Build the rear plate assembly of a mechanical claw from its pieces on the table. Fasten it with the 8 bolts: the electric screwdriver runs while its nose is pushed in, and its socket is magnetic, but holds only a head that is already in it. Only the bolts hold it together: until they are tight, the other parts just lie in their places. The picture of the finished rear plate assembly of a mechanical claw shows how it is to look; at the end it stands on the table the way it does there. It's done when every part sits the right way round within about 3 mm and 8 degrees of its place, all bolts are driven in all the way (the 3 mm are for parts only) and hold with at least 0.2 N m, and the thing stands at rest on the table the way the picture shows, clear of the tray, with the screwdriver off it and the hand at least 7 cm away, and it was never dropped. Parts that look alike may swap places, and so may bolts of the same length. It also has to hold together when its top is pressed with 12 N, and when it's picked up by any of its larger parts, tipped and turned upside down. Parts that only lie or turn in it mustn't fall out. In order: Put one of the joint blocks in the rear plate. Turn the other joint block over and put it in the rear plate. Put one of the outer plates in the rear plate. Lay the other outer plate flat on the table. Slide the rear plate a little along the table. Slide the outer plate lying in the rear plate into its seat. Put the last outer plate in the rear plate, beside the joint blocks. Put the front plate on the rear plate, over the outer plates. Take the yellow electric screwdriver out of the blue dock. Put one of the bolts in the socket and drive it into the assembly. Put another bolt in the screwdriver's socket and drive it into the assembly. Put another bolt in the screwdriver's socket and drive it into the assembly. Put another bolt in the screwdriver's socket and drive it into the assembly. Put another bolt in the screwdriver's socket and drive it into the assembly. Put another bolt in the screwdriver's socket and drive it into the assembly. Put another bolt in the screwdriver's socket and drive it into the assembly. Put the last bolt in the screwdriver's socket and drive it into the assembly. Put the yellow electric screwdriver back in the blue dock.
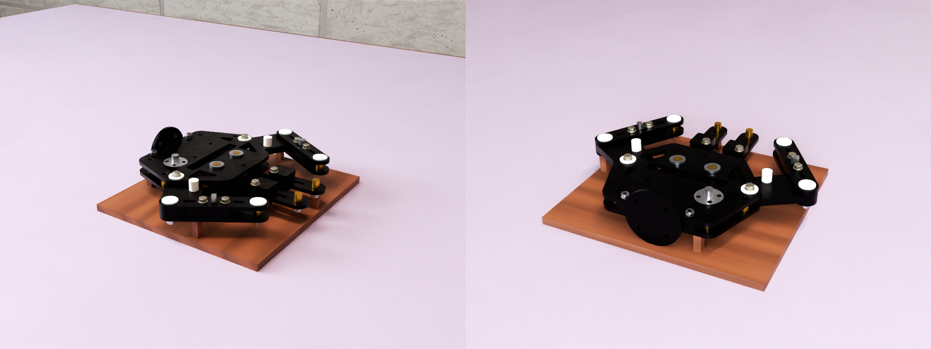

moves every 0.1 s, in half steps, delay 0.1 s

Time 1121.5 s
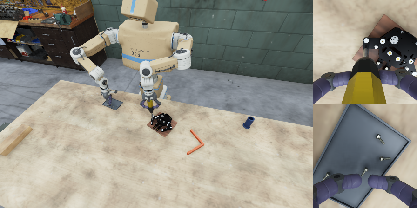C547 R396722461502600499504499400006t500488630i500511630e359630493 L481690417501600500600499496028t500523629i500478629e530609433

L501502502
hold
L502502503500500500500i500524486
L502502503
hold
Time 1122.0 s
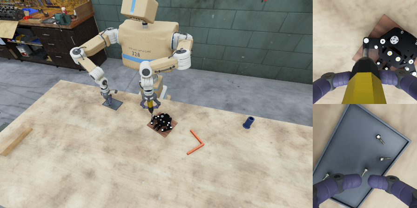C547 R396722461502600499504499400006t500488630i500511630e359630493 L481690417502600500600498497028t500523629i500478629e530609433

hold
hold
hold
hold
hold
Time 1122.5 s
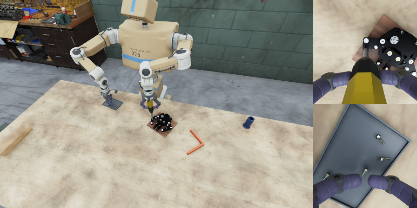C547 R396722461502600499504499400006t500488630i500511630e359630493 L481691417502600500600498497028t500523629i500478629e529609433

Le499514498
hold
hold
hold
hold
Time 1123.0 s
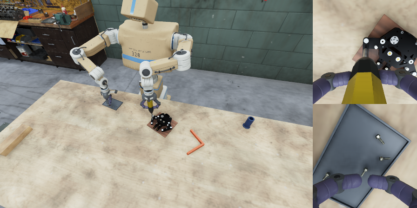C547 R396722461502600499504499400006t500488630i500511630e359630493 L481691417502600500600498497028t500523629i500478629e530610433

L501502502
hold
hold
L502502503
hold
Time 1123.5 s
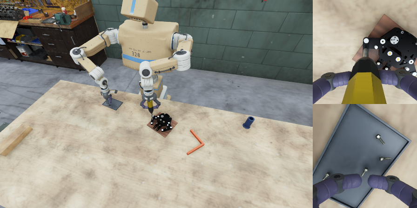C547 R396722461502600499504499400006t500488630i500511630e359630493 L481691417502600500600498497028t500523629i500478629e529610433

hold
hold
hold
hold
hold
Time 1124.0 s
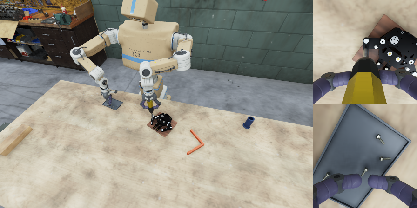C547 R396722461502600499504499400006t500488630i500511630e359630493 L481691417502600500600498497028t500523629i500478629e530610433

hold
hold
hold
hold
hold
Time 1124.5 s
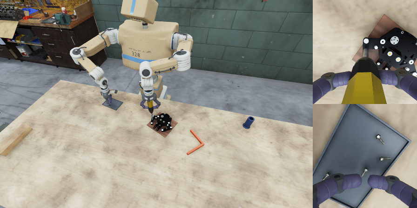C547 R396722461502600499504499400006t500488630i500511630e359630493 L481691417502600500600498497028t500523629i500478629e530610433

hold
hold
L503502500
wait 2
L502502503
hold
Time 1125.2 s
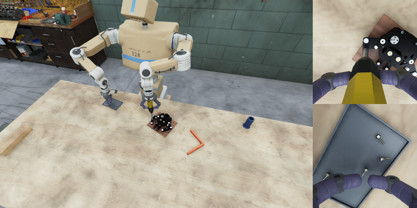C547 R396722461502600499504499400006t500488630i500511630e359630493 L481691416502600500600498497028t500523629i500478629e530610433

hold
hold
hold
L501502502
hold
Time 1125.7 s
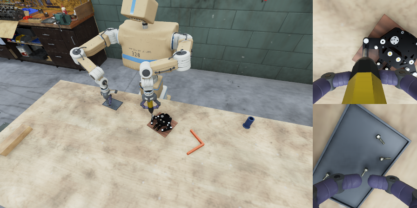C547 R396722461502600499504499400006t500488630i500511630e359630493 L481691417502600500600498497028t500523629i500478629e530610433

hold
hold
hold
L502502503
hold
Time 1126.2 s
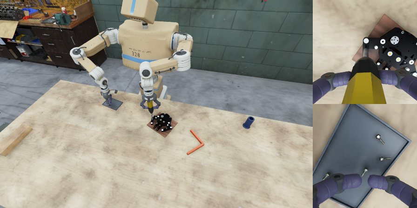C547 R396722461502600499504499400006t500488630i500511630e359630493 L481691416502600500600498497028t500523629i500478629e529610433

hold
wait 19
L501498502
L502496503
L504492502500500503500e507490500
L508492501500500507500
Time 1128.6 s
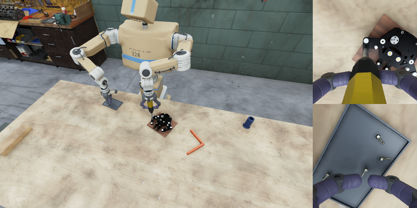C547 R396722461502600499504499400006t500488630i500511630e359630493 L481691417502600500600498497028t500523629i500478629e530610433

L518492501499500516500e552490493
L530494500500500527500e590494493
L537498500502500533500
L538500501502500533500
L533502500501500532500
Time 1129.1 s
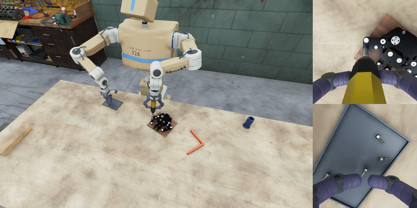C547 R396722461502600499504499400006t500488630i500511630e359629493 L487691416482598500598518497028t500523630i500478630e553611432

L530502500502500529500
L523500500501500522500
L516496501499500516500
L510492503500500510500
L505488504
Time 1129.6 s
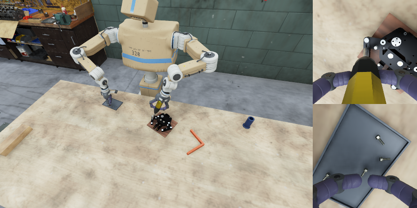C547 R396722461502600499504499400006t500488630i500511630e359629493 L492692416464593501593536497028t500523630i500479630e567615435

L502482503t500484491
L502478503
L502482503
L501490502
hold
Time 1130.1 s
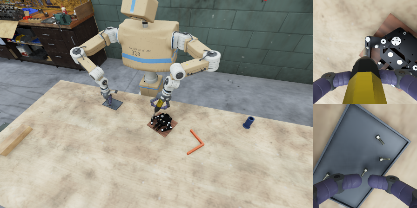C547 R396722461501600499504499400006t500488630i500511630e359629493 L493689416462592501592538497028t500523630i500479630e570615436

hold
hold
hold
hold
hold
hold
hold
hold
hold
hold
hold
hold
hold
hold
hold
hold
hold
hold
hold
hold
hold
hold
hold
Li500524486
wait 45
R501502502t500501500i500499500 Li500524487
R506510501
R507514500503500500500
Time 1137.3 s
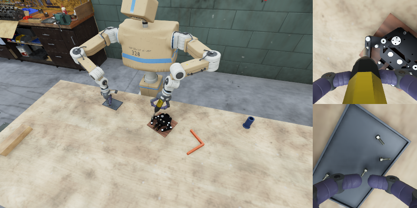C547 R396722461502600499504499400006t500488630i500511630e359629493 L493689416462592501592538497028t500523630i500479630e570615436

R504514499
R503508500500498500500
R501502504498492501500
R500498507500484500500
R502498506500474500500
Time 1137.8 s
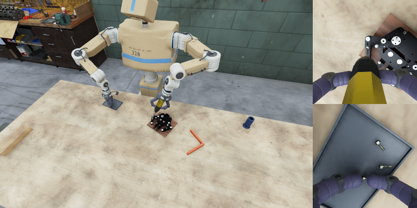C547 R397726461501600501508500400005t500489630i500510630e361631492 L493689416462592501592538497028t500523630i500479630e570615436

R502498506499468498500
R503496508499468498500
R502496509500468500500
R500496507500466500500
R500498507500470500500
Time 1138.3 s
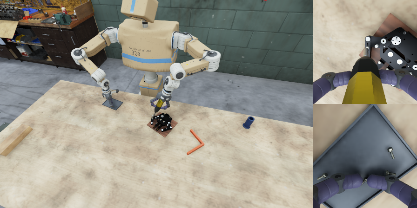C547 R398726463501600501536500407005t500489630i500510630e361630492 L493689416462592501592538497028t500523630i500479630e570615436

R500498507500478500500 Lt500484490
R499494506
R498488504500502500500
R498484504500514500500i500501500
R498488504500524500500
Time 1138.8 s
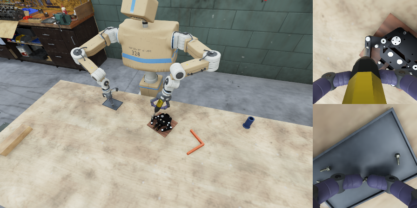C547 R398724463501600501545500411005t500489630i500510630e360629492 L493689416462592501592538497028t500523630i500479630e570615436

R495492504500530500500
R494492502500534500500e500496500
R494492502500532500500t500499500
R497492502500528500500
R497494502500522500500
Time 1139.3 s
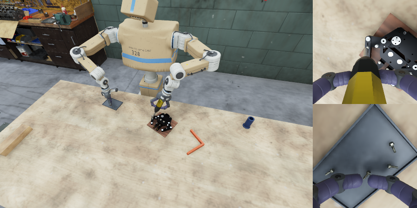C547 R396723463502600501520500402006t500488630i500511630e359629493 L493689416462593501592538497028t500523630i500479630e570614436

hold
R500498503
hold
hold
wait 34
R502502499500498500500t500501500i500499500
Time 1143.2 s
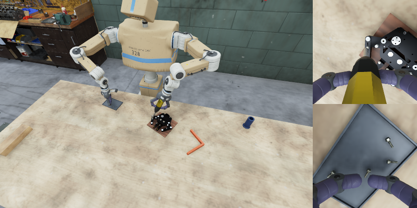C547 R396722463502600501513500401006t500488630i500511630e359629493 L493689416462592501592538497028t500523630i500479630e570614436

R505508494498494501500
R507514492498492501500
R505514496500494500500
R503508500500494500500
R502502503500492500500
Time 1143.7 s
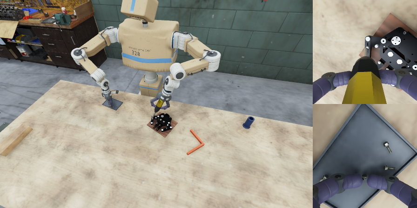C547 R397726462501600501518501402005t500489630i500510630e361631492 L493689416462592501592538497028t500523630i500479630e570614436

R502498506500486500500
R502498506500478500500
R500498507499474498500
R500498507499472498500
R498498507498476501500
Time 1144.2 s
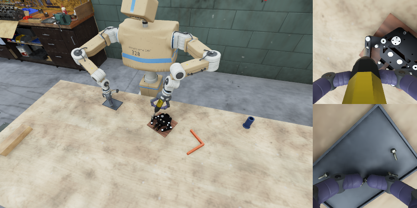C547 R398726463502600501537500407005t500489630i500510630e360631492 L493689416462592501592538497028t500523630i500479630e570614436

R499496506498480501500
R501492504500492500500
R500486503500504500500
R497484502500516500500
R495486504500524500500
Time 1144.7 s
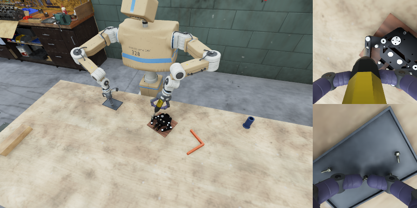C547 R397724464501600500540500408005t500489630i500510630e360629493 L493689416462592501592538497028t500523630i500479630e570614436

R495490504500530500500t500499500i500501500e499494498
R495492504500534500500
R494492502500532500500
R497492502500528500500
R497496502500520500500
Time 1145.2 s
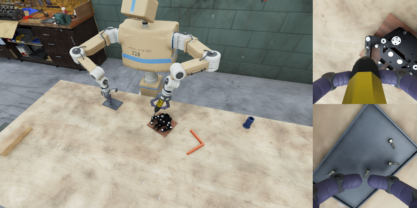C547 R396722464501600500514500401006t500488630i500511630e358629493 L493689416462592501592538497028t500523630i500479630e570615436

R500498503500510500500
R500498503
hold
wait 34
R500500500
R499510498500502500500
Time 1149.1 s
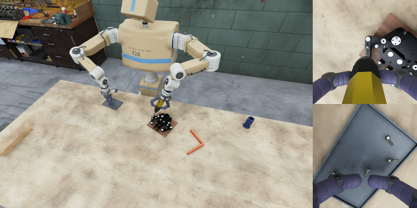C547 R396722464501600500509500400006t500488630i500511630e358629494 L493689416462592501592538497028t500523630i500479630e570615436

R499518498500504500500
R500520500
R500514500
hold
R500500503
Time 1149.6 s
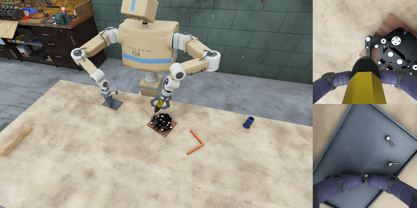C547 R395727463501600500507500400006t500488630i500511630e359632493 L493689416462592501592538497028t500523630i500479630e570615436

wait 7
Ri500500501
R500500503t500501500i500499500
Rt500503499i500496498
R500502503t500505498i500493497
Ri500494497
Rt500503499i500495498
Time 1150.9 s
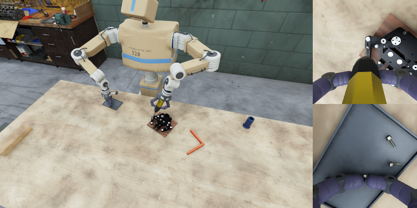C547 R395727463501600500507500400000t500492628i500507628e359632493 L493689416462592501592538497028t500523630i500479630e570615436

Ri500497499
R501500502t500501500i500498500
Ri500499500
Rt500500501i500500501
Rt500499501i500501501
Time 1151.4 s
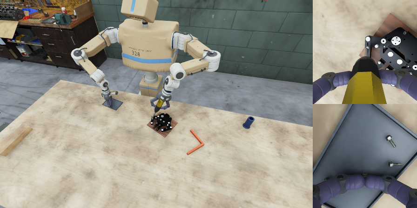C547 R395727463501600500507500400000t500492628i500507629e359632493 L493689416462592501592538497028t500523630i500479630e570615436

Rt500501501i500499500
Rt500501500i500498499
hold
R501502502t500502500i500497499
Ri500496499
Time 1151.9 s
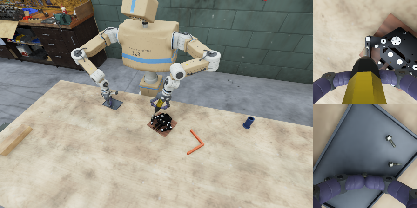C547 R395727463501600500507500400000t500492628i500507629e359632493 L493689416462592501592538497028t500523630i500479630e570615436

Rt500503499i500495498
hold
hold
hold
Re500562523
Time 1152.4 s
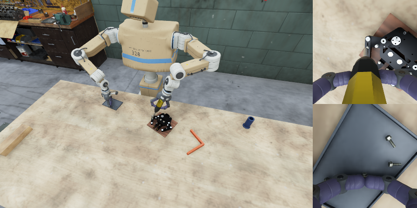C547 R395727463501600500507500400000t500492628i500506629e359632493 L493689416462592501592538497028t500523630i500479630e570615436

hold
hold
hold
hold
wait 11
L493486508
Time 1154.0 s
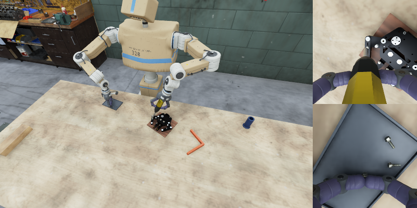C547 R396727463501600500507500400000t500492628i500507629e359640496 L493689416462592501592538497028t500523630i500479630e570615436

L481470514
L466462528499500506500
L452468543501500514500
R498500504 L448486554501502524500
R500498503 L447506562501502532500
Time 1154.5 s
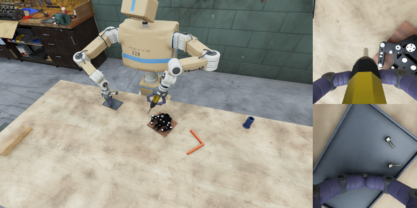C547 R396727463501600500507500400000t500492628i500507629e359640496 L483683424453588501588547497028t500523630i500479630e569615436

R500494503e501486494 L448520564501500534500
R500488503 L446528565502500536500
R500482503500502500500t500503499e498480494 L444530565502500536500
R503480508500504500500i500495497 L442534566502500536500
R506480511500508497500t500503499e494482499 L441534564500500537500e501584522
